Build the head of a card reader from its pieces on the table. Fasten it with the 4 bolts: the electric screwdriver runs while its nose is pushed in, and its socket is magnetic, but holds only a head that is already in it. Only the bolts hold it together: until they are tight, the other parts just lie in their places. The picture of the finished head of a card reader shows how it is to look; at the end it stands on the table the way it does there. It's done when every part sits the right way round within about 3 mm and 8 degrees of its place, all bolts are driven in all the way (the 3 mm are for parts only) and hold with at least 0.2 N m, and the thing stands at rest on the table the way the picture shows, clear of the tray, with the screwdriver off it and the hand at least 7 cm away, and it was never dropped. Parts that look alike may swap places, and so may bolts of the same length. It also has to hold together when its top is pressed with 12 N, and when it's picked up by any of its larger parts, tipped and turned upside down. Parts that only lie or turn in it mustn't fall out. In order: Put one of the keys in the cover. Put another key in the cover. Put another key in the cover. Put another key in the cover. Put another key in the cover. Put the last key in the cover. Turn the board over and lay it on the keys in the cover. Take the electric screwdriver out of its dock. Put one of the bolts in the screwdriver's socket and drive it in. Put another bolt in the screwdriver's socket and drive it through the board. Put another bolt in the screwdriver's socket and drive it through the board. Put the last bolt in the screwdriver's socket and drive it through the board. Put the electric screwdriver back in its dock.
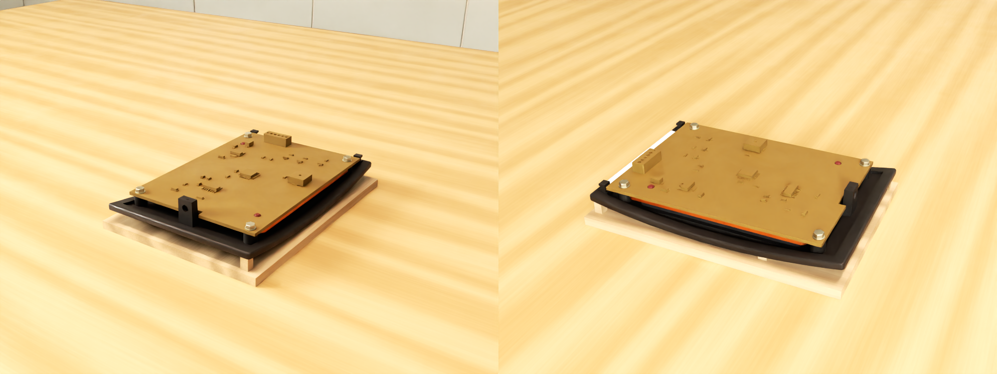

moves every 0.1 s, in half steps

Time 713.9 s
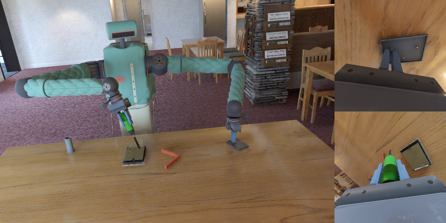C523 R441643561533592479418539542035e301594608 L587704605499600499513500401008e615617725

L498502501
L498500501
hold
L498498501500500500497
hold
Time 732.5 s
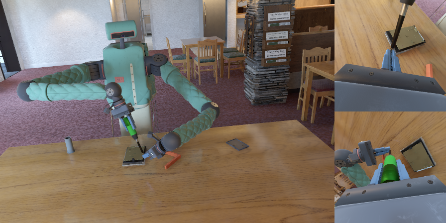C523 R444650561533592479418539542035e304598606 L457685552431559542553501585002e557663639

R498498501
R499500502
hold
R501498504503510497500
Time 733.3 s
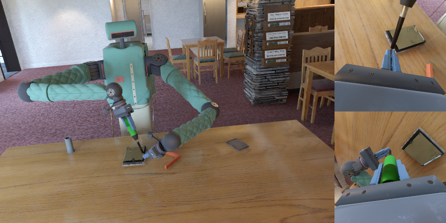C523 R445650561533592478437538568035e305598606 L457685552432559542553501584002e557663639

R496498501516542488500
R496500499515542490500
R498498499515542490500
R502498501515542490500
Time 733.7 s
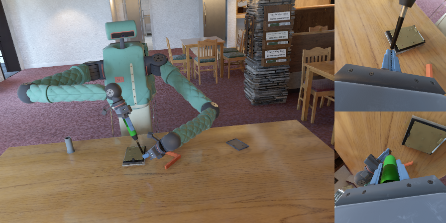C523 R445650561534592479465533588035e304600606 L457685552432559543553501584001e557663639

R503498503515542490500e512508495
R501498502515542490500 Le486504492
R499496504515542490500
R499494504515542490500
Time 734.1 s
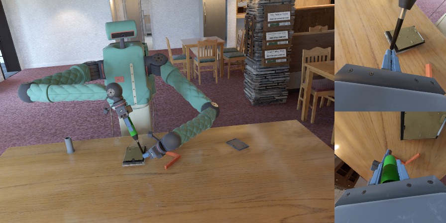C523 R445650561533592478497524597035e305599605 L457685552432559543554501584001e557663639

R498500506515542490500
R499496502516542488500 L498496501
R499496502516542488500
R499496502516540488500
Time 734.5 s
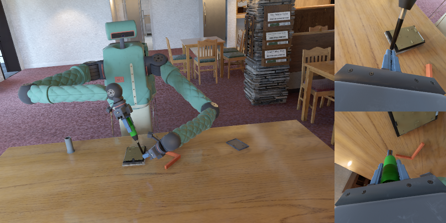C523 R445651561533592478526513596035e305601605 L457685552432559543554501584001e557663639

R499496504516540488500
R499498504511532491500
R499498502506514495500
R499496502
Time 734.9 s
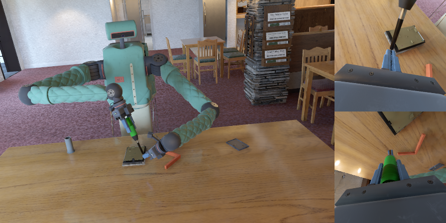C523 R445651560533592479547504588035e305603605 L457685552432559543554501584001e557663639

R499496502501500498500
hold
hold
hold
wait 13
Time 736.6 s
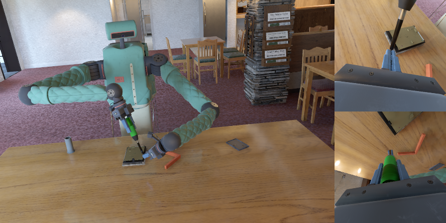C523 R446651560533592478548504588035e305603605 L457685552432559543554501584001e557663639

R499494504495486503500
R498492506489468507500
R498492506485458508500
R496494505485456508500
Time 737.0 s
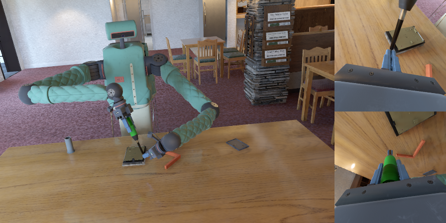C523 R446651561533592478530512595035e305602605 L457685552431559543554501584002e557663639

R495494503487456509500
R495494503487458509500
R498494501485458508500
R499492502485456510500
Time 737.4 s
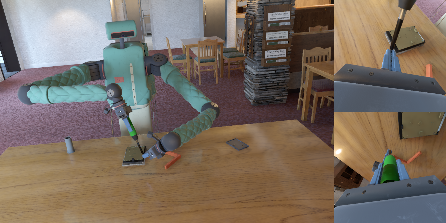C523 R445651561533592478497524597035e305602606 L457685552431559543554501584001e557663639

R501492502485456510500
R501492504485458508500e507496496
R499494504485458508500 Le488502492
R496494505485458508500e502502499
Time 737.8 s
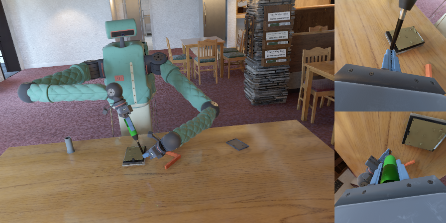C523 R445650561533592478464533587035e305599605 L457684552431559543554501584001e557662639

R497498503485458508500 Le488512490
R498488501485458508500e504498499
R497498503485456508500
R498490501485458508500
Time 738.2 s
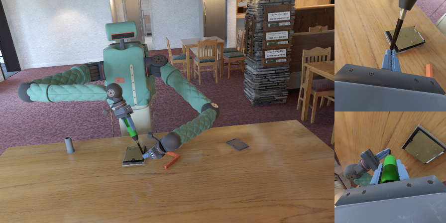C523 R445651561533592478437539567035e305599606 L457685552431559543554501584001e557664638

R497492503485458508500
R499494504487458509500
R499494502490472505500
hold
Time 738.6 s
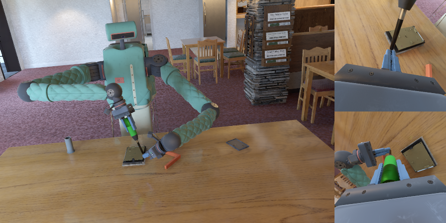C523 R445651561533592478419539543035e305598606 L457685552431559543554501584001e557664638

R497494503
R497494503501500498500
hold
hold
